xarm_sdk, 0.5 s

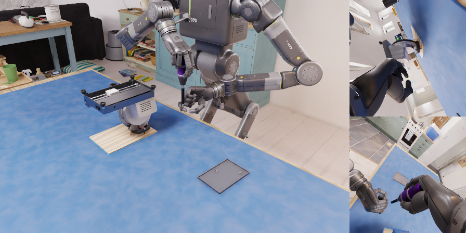R 367 175 268, 1 4 -100, 17 98 5, 28, tips 18 27 125, 24 70 125, 7 70 125, -10 43 56, -22 42 51. L 356 193 112, 90 36 -25, -38 92 -4, 0, tips 18 -36 107, 18 -58 108, 7 -42 71, -10 -40 63, -21 -39 57. Base. Camera 1058 834 621, -62 -62 -49, -71 70 0
right.set_servo_cartesian([366.7, 175.3, 268.4, 177.4, 0.1, 170.4])
right.set_gripper_position(248)
right.move_thumb(17.6, 26.8, 124.5)
right.move_index(24.2, 70.0, 124.8)
right.move_middle(6.6, 69.6, 124.9)
right.move_ring(-10.0, 42.8, 56.4)
right.move_little(-21.9, 41.7, 51.3)
left.set_servo_cartesian([356.4, 193.5, 112.2, -170.3, 75.6, -148.2])
left.set_gripper_position(0)
left.move_thumb(17.7, -35.9, 106.7)
left.move_index(18.3, -58.4, 107.6)
left.move_middle(6.6, -41.8, 70.9)
left.move_ring(-9.7, -39.9, 62.6)
left.move_little(-21.1, -39.4, 56.8)
base.move(0.0, 0.0, 0.0)

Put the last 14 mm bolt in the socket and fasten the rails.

right.set_servo_cartesian([419.9, 143.6, 305.3, 163.4, 2.7, 164.2])
right.set_gripper_position(116)
right.move_thumb(19.5, 58.9, 111.5)
right.move_index(21.8, 54.1, 119.9)
right.move_middle(6.2, 53.5, 118.7)
right.move_ring(-10.0, 42.9, 56.1)
right.move_little(-21.6, 41.6, 51.6)
left.set_servo_cartesian([375.9, 295.0, 90.1, -154.5, 51.2, -113.3])
left.set_gripper_position(28)
left.move_thumb(17.7, -33.3, 107.0)
left.move_index(18.1, -60.6, 107.8)
left.move_middle(6.6, -42.4, 72.8)
left.move_ring(-10.0, -40.5, 66.4)
left.move_little(-21.2, -38.3, 58.4)
base.move(0.0, -0.2, 0.0)
